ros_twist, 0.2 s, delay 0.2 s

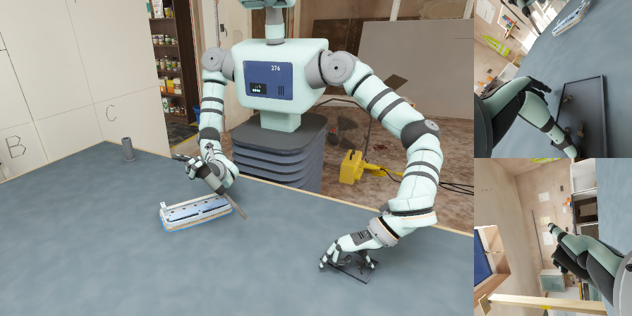R 570 57 263, 32 46 82, 94 -28 -21, 0, tips 60 78 65, 18 35 74, 4 28 68. L 497 390 14, 6 -10 -99, -53 84 -12, 77, tips 10 27 95, 13 -89 104, 5 -37 62. Base. Camera 1032 457 549, -75 -49 -44, -52 85 -4

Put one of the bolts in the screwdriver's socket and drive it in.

right_twist: {linear: {x: 0.000, y: 0.000, z: 0.000}, angular: {x: 0.00, y: 0.00, z: 0.00}}
right_gripper: {position: 0.000}
right_thumb: {thumb_x: 0.000, thumb_y: 0.000, thumb_z: 0.000}
right_index: {index_x: 0.000, index_y: 0.000, index_z: 0.000}
right_middle: {middle_x: 0.000, middle_y: 0.000, middle_z: 0.000}
left_twist: {linear: {x: 0.000, y: 0.000, z: 0.000}, angular: {x: 0.00, y: 0.00, z: 0.00}}
left_gripper: {position: 0.062}
left_thumb: {thumb_x: 0.010, thumb_y: -0.038, thumb_z: 0.017}
left_index: {index_x: 0.000, index_y: 0.000, index_z: 0.000}
left_middle: {middle_x: 0.000, middle_y: 0.000, middle_z: 0.000}
cmd_vel: {linear: {x: 0.000, y: 0.000}, angular: {z: 0.00}}
